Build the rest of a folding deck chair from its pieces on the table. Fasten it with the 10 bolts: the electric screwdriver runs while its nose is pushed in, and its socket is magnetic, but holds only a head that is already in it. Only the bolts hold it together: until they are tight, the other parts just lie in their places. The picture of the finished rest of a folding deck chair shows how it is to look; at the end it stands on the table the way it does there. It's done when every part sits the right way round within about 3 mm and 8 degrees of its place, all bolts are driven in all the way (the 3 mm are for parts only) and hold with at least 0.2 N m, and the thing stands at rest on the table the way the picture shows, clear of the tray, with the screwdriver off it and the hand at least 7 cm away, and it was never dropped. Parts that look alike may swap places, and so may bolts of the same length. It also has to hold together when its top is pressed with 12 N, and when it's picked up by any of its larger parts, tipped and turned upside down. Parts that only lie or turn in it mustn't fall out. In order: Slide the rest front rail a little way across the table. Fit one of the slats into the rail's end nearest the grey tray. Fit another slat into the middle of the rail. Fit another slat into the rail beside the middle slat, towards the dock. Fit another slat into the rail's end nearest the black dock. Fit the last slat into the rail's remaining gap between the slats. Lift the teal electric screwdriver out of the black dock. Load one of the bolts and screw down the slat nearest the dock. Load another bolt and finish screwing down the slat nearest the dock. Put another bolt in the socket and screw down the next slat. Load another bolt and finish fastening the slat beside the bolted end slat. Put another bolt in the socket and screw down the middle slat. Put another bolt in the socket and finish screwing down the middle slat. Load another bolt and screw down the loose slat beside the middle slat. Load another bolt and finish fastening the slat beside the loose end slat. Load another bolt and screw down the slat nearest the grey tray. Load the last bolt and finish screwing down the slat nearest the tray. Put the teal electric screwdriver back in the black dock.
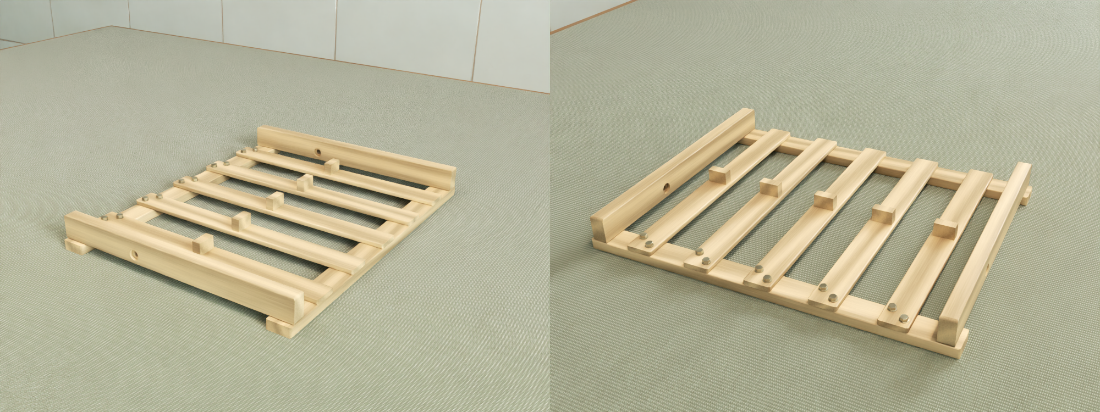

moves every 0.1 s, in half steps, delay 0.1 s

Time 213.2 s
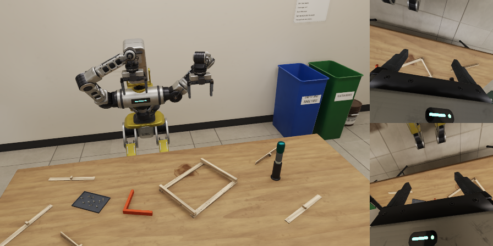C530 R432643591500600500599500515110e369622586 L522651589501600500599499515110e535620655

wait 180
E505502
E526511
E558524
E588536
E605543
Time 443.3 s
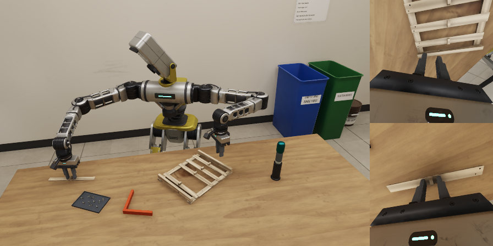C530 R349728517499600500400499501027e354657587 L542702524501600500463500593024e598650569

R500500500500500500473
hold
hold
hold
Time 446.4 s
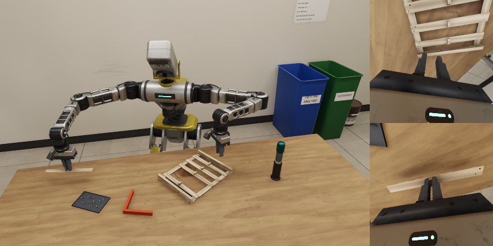C530 R349714517499600500400499501007e353653589 L542702524501600500463500593024e598650569

hold
B500500501
R505500493 L504500504500498500500 B502500510
R520500476500496500500 L517500512500496500500 B505500526
R540500456500490500500 L534500521500490500500 B509500543
R552500446500486500500 L540500529500488500500 B511501556
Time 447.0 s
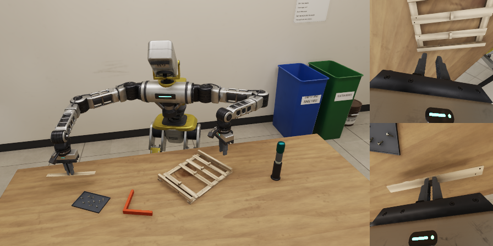C530 R357714506500600500400500494007e355653582 L549702528501600500457501590024e600650574

R551500452500488500500 L535500533500488500500 B513501563
R541500467500490502500 L526502528500490500500 B513501565
R523500483 L513500515 B512500563
R502500498 L502500502 B511500555
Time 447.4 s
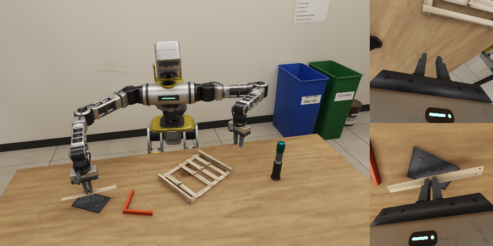C530 R392714473499600500406499467007e373653546 L571702545501600500434501575024e607650604

R482498509498504500500 L492500489500504500500 B509500543
R461500521498508498500 L483500474500508500500 B505501527
R443500532500512498500 L476500463500512500500
R435500535500512500500 L474498458500512500500
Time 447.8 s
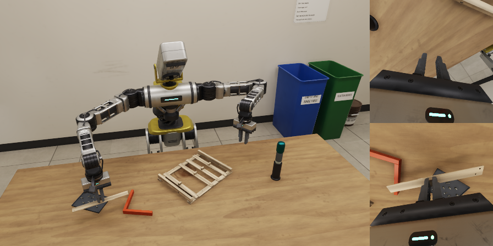C530 R403714463499600500408499460007e380653531 L576702549501600500428501570024e608650615

R445500529500510500500 L476498465500510500500
R466500518 L485500480500506500500
R488500507502502500500 L494502492
R498500501 L499500498
